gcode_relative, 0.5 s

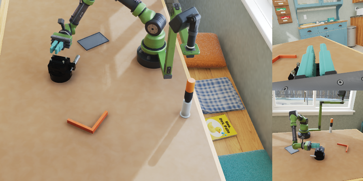R 496 74 148, 34 93 13, 93 -35 5, 13. Camera 364 1585 1354, -13 -70 -70, -99 14 4

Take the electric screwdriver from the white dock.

G91 G1 X-33.6 Y95.3 Z35.4 A-16.5 B-8.0 C14.2 S22.3
